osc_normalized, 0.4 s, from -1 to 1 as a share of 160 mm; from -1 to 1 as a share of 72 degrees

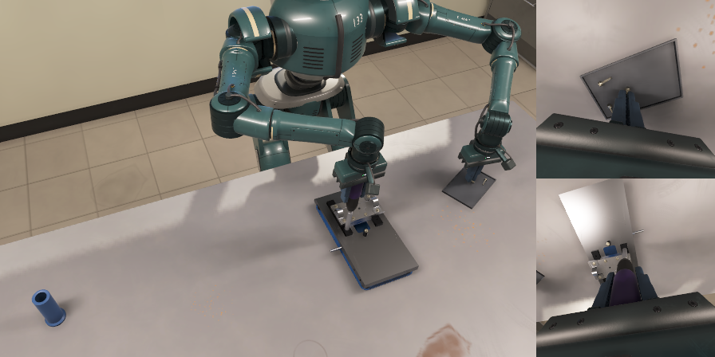R 490 -109 187, -7 0 -100, 1 -100 0, 34. L 436 330 19, 0 -1 -100, -13 -99 0, 3. Base. Camera 1119 -560 1091, -62 23 -75, 35 94 0

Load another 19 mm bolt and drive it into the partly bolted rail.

[-0.043, 0.188, 0.319, 0.000, 0.000, 0.000, 1.00, 0.001, -0.194, 0.197, -0.163, -0.030, -0.155, 1.00, 0.000, 0.000, 0.000]
